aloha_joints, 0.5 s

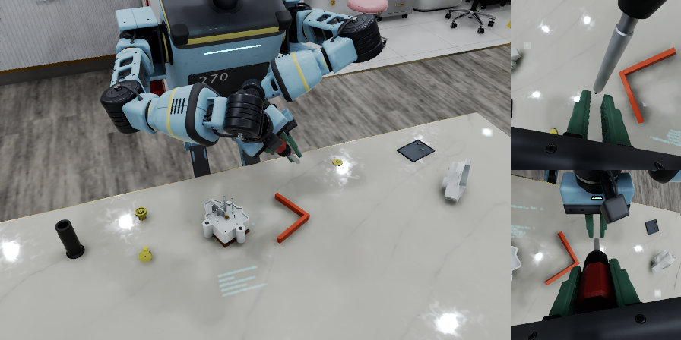R joints 115 17 -75 66 124 -93 40, 522 -5 319, -40 52 -76, -11 79 60, 33. L joints 131 9 -113 117 -105 99 93, 442 85 194, 48 43 -77, -10 -84 -53, 15. Torso joints 425. Camera 1219 -309 910, -70 25 -67, 34 94 0
[2.285, 0.153, -1.967, 2.049, -1.840, 1.732, 1.629, 0.14, 2.003, 0.290, -1.313, 1.155, 2.166, -1.621, 0.705, 0.30, 0.425]

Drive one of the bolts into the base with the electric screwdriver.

[2.285, 0.153, -1.967, 2.050, -1.840, 1.732, 1.629, 0.14, 2.026, 0.290, -1.297, 1.106, 2.177, -1.667, 0.686, 0.19, 0.425]
